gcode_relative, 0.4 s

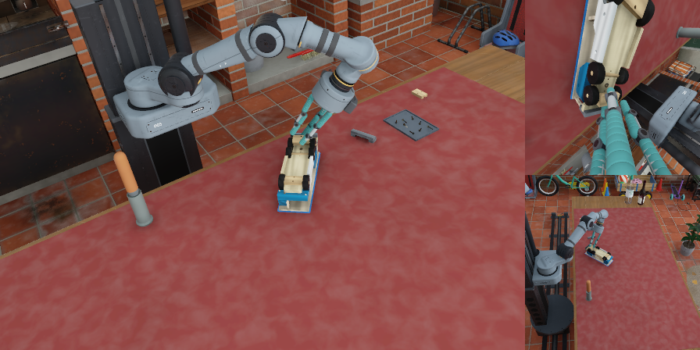R 411 319 102, -37 -44 -82, 40 -87 29, 31. Base. Camera 1424 -241 906, -72 30 -63, 47 87 -13

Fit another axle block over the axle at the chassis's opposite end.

G91 G1 X0.0 Y0.6 Z-9.3 A0.0 B0.0 C0.0 S21.4
